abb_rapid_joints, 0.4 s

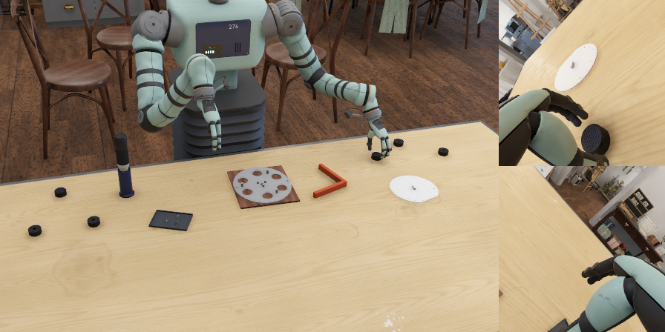R joints 43 14 -14 116 70 -149 90, 498 -129 238, 0 0 -100, 100 0 0, 81, tips 13 -10 103, 18 89 104, 3 89 105. L joints -8 28 22 109 49 -79 31, 366 485 28, 0 0 -100, -94 -34 0, 50, tips 13 -8 104, 20 -71 106, 5 -70 105. Torso joints 265. Base. Camera 1901 -444 1050, -81 24 -53, 28 96 2
T_ROB_R: MoveAbsJ [43.0,13.6,-13.9,116.4,69.9,-148.6,90.4], vmax, fine, tool0;
T_ROB_R: g_MoveTo 80.6;
T_ROB_R: Set_thumb [12.6,-10.3,103.3];
T_ROB_R: Set_index [17.8,89.0,104.3];
T_ROB_R: Set_middle [3.4,89.5,105.3];
T_ROB_L: MoveAbsJ [-8.4,27.6,22.2,109.3,49.1,-79.0,30.8], vmax, fine, tool0;
T_ROB_L: g_MoveTo 49.8;
T_ROB_L: Set_thumb [12.7,-8.1,104.5];
T_ROB_L: Set_index [19.6,-70.6,105.5];
T_ROB_L: Set_middle [5.5,-70.3,105.1];
Set_torso [264.7];
Set_base [0.0,0.0,0.0];

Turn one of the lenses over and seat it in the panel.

T_ROB_R: MoveAbsJ [43.0,13.6,-13.9,116.4,69.9,-148.7,90.4], vmax, fine, tool0;
T_ROB_R: Set_thumb [12.6,-10.2,103.3];
T_ROB_L: MoveAbsJ [-8.4,27.0,21.5,107.4,47.5,-76.3,29.3], vmax, fine, tool0;
T_ROB_L: g_MoveTo 50.1;
T_ROB_L: Set_thumb [12.9,-7.7,104.5];
T_ROB_L: Set_index [20.1,-70.7,105.5];
T_ROB_L: Set_middle [5.4,-70.5,105.1];
